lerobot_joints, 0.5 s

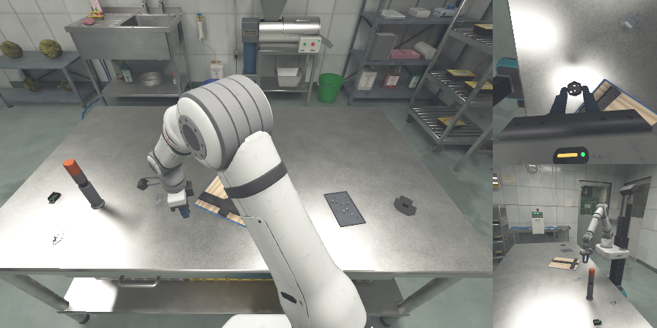R joints -42 36 102 -5 44 -57, 466 352 93, 2 -6 -100, 98 22 0, 29. Torso joints 455. Base. Head 0 43. Camera 6 151 731, 73 1 -69, 1 -100 0
{"j1.pos": -42.3, "j2.pos": 36.2, "j3.pos": 101.7, "j4.pos": -4.7, "j5.pos": 43.6, "j6.pos": -56.9, "grip.pos": 27, "t1.pos": 455.0, "forward.pos": 0.0, "left.pos": 0.0, "turn_left.pos": 0.0, "pan.pos": 0.4, "tilt.pos": 43.2}

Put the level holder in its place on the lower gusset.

{"j1.pos": -31.8, "j2.pos": 33.4, "j3.pos": 108.5, "j4.pos": -4.8, "j5.pos": 40.6, "j6.pos": -46.8, "grip.pos": 0, "t1.pos": 455.0, "forward.pos": 0.0, "left.pos": 0.0, "turn_left.pos": 0.0, "pan.pos": 0.4, "tilt.pos": 43.2}
